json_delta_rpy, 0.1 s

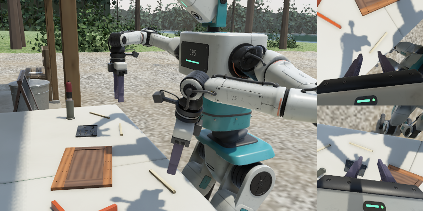R 339 -328 937, -1 0 -100, 0 100 0, 56. L 322 242 878, 3 -34 -94, -52 -81 28, 56. Base. Camera 656 947 1257, -36 -90 -26, -93 37 2

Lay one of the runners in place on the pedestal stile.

{"left": {"position": {"x": -1.3, "y": -13.9, "z": -1.8}, "rotation": {"roll": 0.0, "pitch": -0.3, "yaw": -3.8}}}
